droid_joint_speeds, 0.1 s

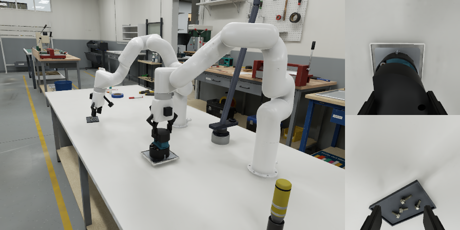R joints -16 25 -21 121 15 25 -2, 499 -666 820, 15 -15 -98, 71 70 0, 60. L joints 78 5 -34 127 3 49 133, 384 9 903, 0 1 -100, -100 0 0, 66. Camera 908 894 1305, -52 -80 -30, -84 54 3

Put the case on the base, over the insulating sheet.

[0.00, 0.00, 0.00, 0.00, 0.00, 0.00, 0.00, 0.32, -0.01, 0.04, 0.01, 0.03, 0.03, -0.06, -0.02, 0.36]
